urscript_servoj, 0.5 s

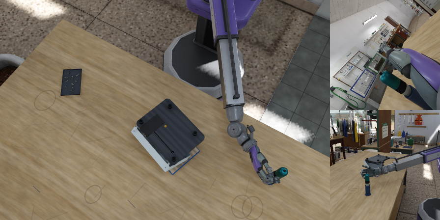R joints -36 79 273 123 -33 -31, 725 644 182, -18 98 13, 98 18 3, 0, tips 64 96 80, 24 88 109, 5 93 116, -14 87 111, -32 76 96. Torso joints 545. Base. Camera 1144 404 1300, -33 -22 -92, -52 85 -2
servoj([-0.6215, 1.3761, 0.273, 2.1449, -0.5728, -0.5339])
rq_move(255)
set_thumb([0.064, 0.096, 0.080])
set_index([0.024, 0.088, 0.109])
set_middle([0.005, 0.093, 0.116])
set_ring([-0.014, 0.087, 0.111])
set_little([-0.032, 0.076, 0.096])
set_torso([0.545])
set_base([0.000, 0.000, 0.0000])

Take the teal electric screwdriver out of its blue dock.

servoj([-0.6844, 1.3819, 0.295, 2.2077, -0.5174, -0.5929])
set_thumb([0.064, 0.096, 0.079])
set_index([0.023, 0.089, 0.110])
set_base([0.000, 0.000, -0.0001])
